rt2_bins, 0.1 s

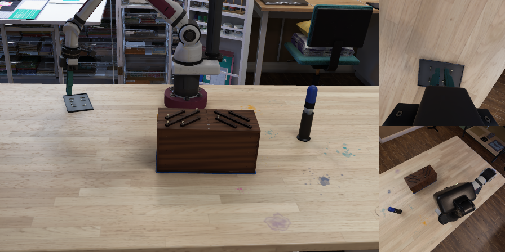R 11 -451 58, 6 -12 -99, -95 -32 -1, 10. Camera 1669 -161 808, -87 9 -48, 8 100 4

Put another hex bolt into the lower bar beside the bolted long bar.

0 126 128 126 128 128 129 222
